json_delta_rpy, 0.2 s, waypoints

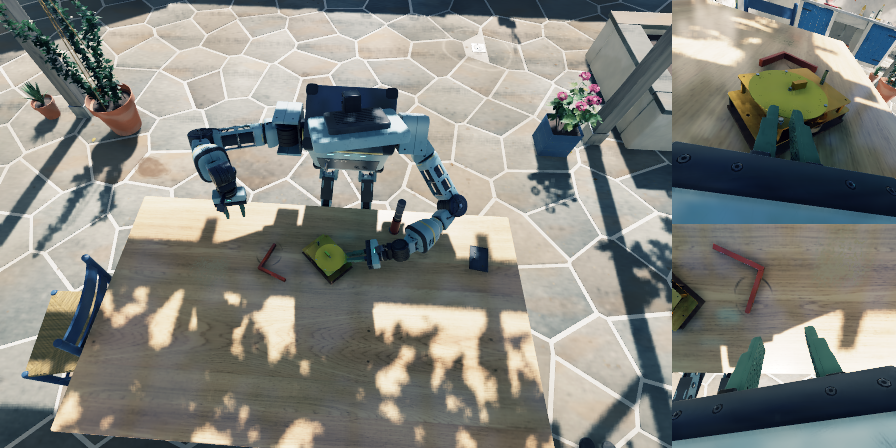R 439 -403 1037, 13 1 -99, 24 -97 3, 47. L 489 34 836, 11 -96 -25, -99 -11 1, 14. Base. Camera 1118 22 2187, -50 -4 -86, -8 100 0

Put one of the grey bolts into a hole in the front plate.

{"right": {"position": {"x": -0.1, "y": 0.0, "z": 0.0}}, "left": {"position": {"x": 0.4, "y": 6.3, "z": 3.0}}}
